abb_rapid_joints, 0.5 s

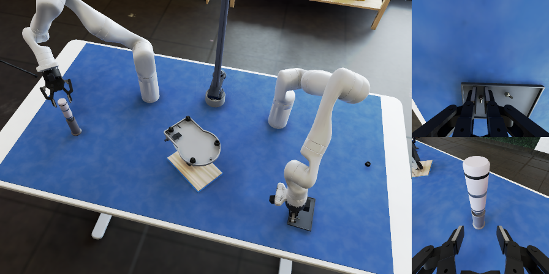R joints -64 44 27 101 -54 86 -21, 313 -647 147, 59 49 -64, 64 -77 0, 58. L joints -27 50 -29 96 44 46 65, 548 447 30, 1 14 -99, -100 3 0, 12. Camera 1166 220 1309, -57 -13 -81, -24 97 2
T_ROB_R: MoveAbsJ [-64.5,44.5,26.5,101.3,-53.6,86.3,-21.3], vmax, fine, tool0;
T_ROB_R: g_MoveTo 58.5;
T_ROB_L: MoveAbsJ [-26.7,49.5,-29.3,96.1,43.9,46.1,64.9], vmax, fine, tool0;
T_ROB_L: g_MoveTo 12.5;

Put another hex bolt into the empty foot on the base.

T_ROB_R: MoveAbsJ [-64.5,44.5,26.5,101.2,-53.6,86.4,-21.2], vmax, fine, tool0;
T_ROB_L: MoveAbsJ [-26.4,49.7,-29.2,96.2,43.9,46.0,64.7], vmax, fine, tool0;
T_ROB_L: g_MoveTo 12.6;
